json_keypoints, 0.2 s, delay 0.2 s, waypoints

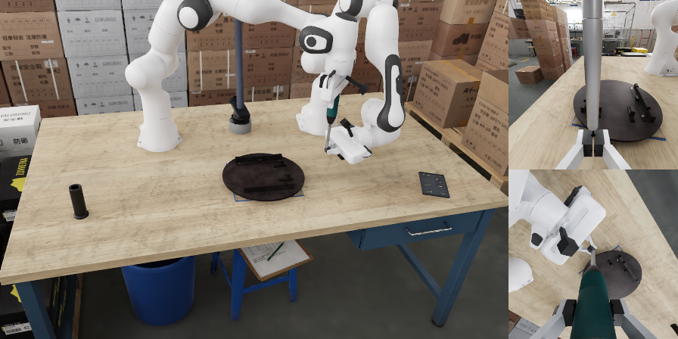R 458 209 331, 0 0 -100, 74 -67 0, 36. L 457 220 137, 10 -98 -15, -100 -10 0, 2. Camera 1710 -426 961, -80 23 -56, 26 97 4
{"right": {"points": [458.1, 209.0, 451.2, 437.3, 228.3, 331.3, 479.3, 190.6, 331.2]}, "left": {"points": [445.2, 337.9, 155.2, 445.9, 218.7, 137.4, 467.6, 220.8, 137.4]}}

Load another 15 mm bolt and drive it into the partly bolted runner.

{"right": {"points": [457.0, 207.1, 450.4, 441.7, 225.2, 330.5, 472.6, 190.3, 330.3]}, "left": {"points": [445.4, 337.6, 155.1, 446.9, 218.5, 137.5, 466.9, 220.4, 137.5]}}
